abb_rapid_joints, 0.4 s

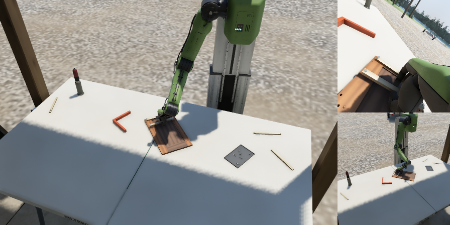R joints -1 21 65 -98 146, 247 -410 17, -3 -3 -100, -89 -46 4, 1, tips 17 35 106, 19 57 108, 6 45 64, -10 42 57. Torso joints 882. Base. Camera 1519 -227 1197, -76 -8 -65, -10 99 -1
MoveAbsJ [-0.6,20.9,64.9,-98.3,146.4], vmax, fine, tool0;
g_MoveTo 0.7;
Set_thumb [17.4,34.9,106.1];
Set_index [18.7,56.6,107.8];
Set_middle [6.4,44.6,64.2];
Set_ring [-10.2,42.2,57.3];
Set_torso [881.6];
Set_base [0.0,0.0,0.0];

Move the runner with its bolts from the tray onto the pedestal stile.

MoveAbsJ [-0.5,20.5,63.1,-96.1,147.1], vmax, fine, tool0;
g_MoveTo 0.0;
Set_thumb [18.3,38.1,104.9];
Set_index [19.3,53.2,106.2];
Set_middle [6.4,44.7,64.1];
Set_ring [-10.2,41.4,57.9];
